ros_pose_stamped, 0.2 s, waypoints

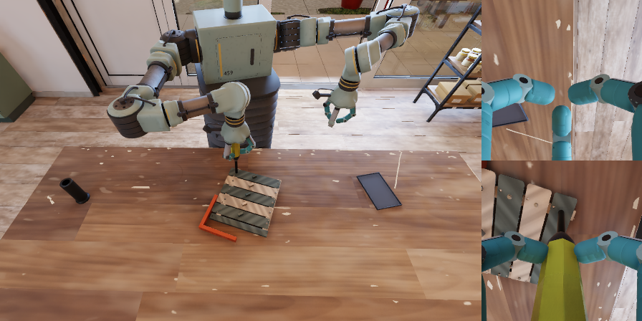R 384 -81 129, 0 0 -100, -71 71 0, 25, tips 0 -21 131, 18 10 131, -17 10 132. L 366 293 176, 1 0 -100, -98 -22 0, 15, tips 0 15 133, 14 -8 133, -14 -8 133. Base. Camera 908 -188 748, -61 14 -78, 24 97 -1
right_pose: {position: {x: 0.3844, y: -0.0808, z: 0.1288}, orientation: {x: 0.382, y: -0.924, z: 0.001, w: 0.001}}
right_gripper: {position: 0.0250}
right_thumb: {thumb_x: 0.0000, thumb_y: -0.0212, thumb_z: 0.1310}
right_index: {index_x: 0.0180, index_y: 0.0100, index_z: 0.1314}
right_middle: {middle_x: -0.0170, middle_y: 0.0101, middle_z: 0.1316}
left_pose: {position: {x: 0.3661, y: 0.2935, z: 0.1759}, orientation: {x: -0.780, y: 0.625, z: -0.003, w: 0.000}}
left_gripper: {position: 0.0150}
left_thumb: {thumb_x: 0.0000, thumb_y: 0.0151, thumb_z: 0.1327}
left_index: {index_x: 0.0136, index_y: -0.0079, index_z: 0.1326}
left_middle: {middle_x: -0.0135, middle_y: -0.0079, middle_z: 0.1327}
base: {forward: 0.0000, left: 0.0000, turn_left: 0.000}

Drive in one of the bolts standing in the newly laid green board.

right_pose: {position: {x: 0.3836, y: -0.0823, z: 0.1143}, orientation: {x: 0.381, y: -0.924, z: 0.001, w: 0.004}}
right_gripper: {position: 0.0101}
right_thumb: {thumb_x: 0.0000, thumb_y: -0.0064, thumb_z: 0.1230}
right_index: {index_x: -0.0020, index_y: -0.0012, index_z: 0.1174}
right_middle: {middle_x: 0.0011, middle_y: -0.0008, middle_z: 0.1176}
left_pose: {position: {x: 0.3669, y: 0.2932, z: 0.1756}, orientation: {x: -0.780, y: 0.625, z: -0.003, w: 0.001}}
left_gripper: {position: 0.0149}
left_thumb: {thumb_x: 0.0000, thumb_y: 0.0152, thumb_z: 0.1326}
left_index: {index_x: 0.0137, index_y: -0.0079, index_z: 0.1325}
left_middle: {middle_x: -0.0137, middle_y: -0.0079, middle_z: 0.1326}
